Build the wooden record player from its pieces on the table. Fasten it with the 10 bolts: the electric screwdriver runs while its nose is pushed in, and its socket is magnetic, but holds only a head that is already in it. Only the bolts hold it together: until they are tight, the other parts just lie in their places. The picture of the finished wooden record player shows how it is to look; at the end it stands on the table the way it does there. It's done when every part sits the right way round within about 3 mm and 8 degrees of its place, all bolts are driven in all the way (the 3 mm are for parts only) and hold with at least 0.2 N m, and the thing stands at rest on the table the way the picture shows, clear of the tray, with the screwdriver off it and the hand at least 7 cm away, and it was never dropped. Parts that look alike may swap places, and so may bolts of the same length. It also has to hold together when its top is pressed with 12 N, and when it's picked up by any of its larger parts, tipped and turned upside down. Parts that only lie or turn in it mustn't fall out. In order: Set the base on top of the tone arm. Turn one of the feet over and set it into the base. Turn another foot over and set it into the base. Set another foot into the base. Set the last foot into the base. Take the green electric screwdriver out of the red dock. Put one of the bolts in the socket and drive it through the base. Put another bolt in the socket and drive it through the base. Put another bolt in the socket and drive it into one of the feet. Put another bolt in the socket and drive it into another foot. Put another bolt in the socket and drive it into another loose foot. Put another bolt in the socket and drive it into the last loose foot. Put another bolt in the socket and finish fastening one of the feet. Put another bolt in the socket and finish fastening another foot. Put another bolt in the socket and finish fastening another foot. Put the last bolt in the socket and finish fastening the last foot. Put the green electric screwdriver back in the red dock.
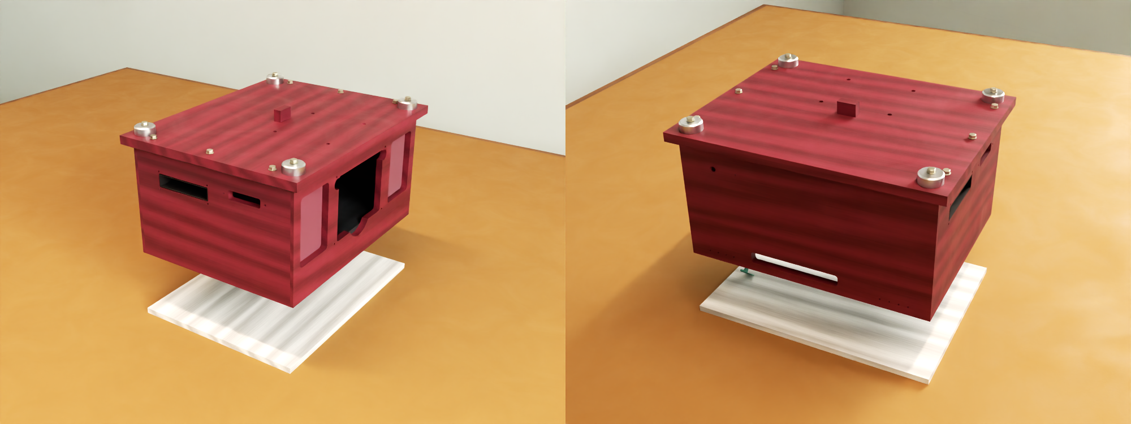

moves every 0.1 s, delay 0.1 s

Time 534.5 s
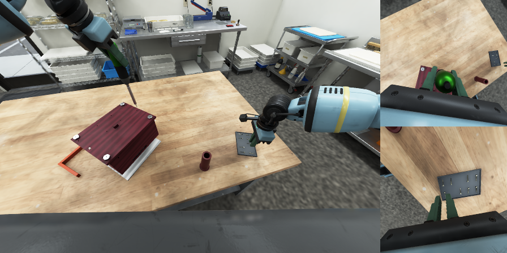C551 R568630331499600500511500599013e617540282 L437551361521590537588500452033e380524283

R513534498500501500500e503522497
R507525498 L500499499
R503515499
R501506500
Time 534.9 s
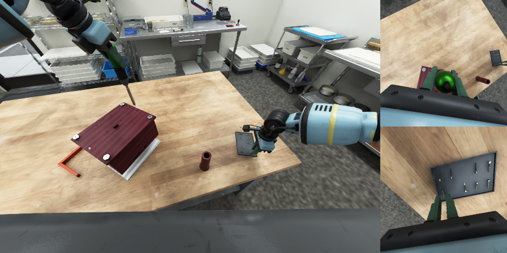C551 R575645330500600499513501599013e618549281 L436552362521590538588500452033e380525282

hold
hold
R500500500
hold
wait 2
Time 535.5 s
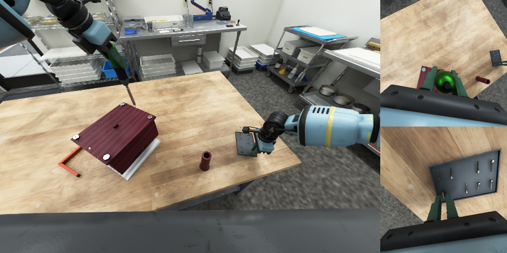C551 R575646330500600500513500599013e618550281 L436552362521590538588500452033e380525283

hold
Le501506503
Le502514506
Re500499500 Le503520508
Le504520508
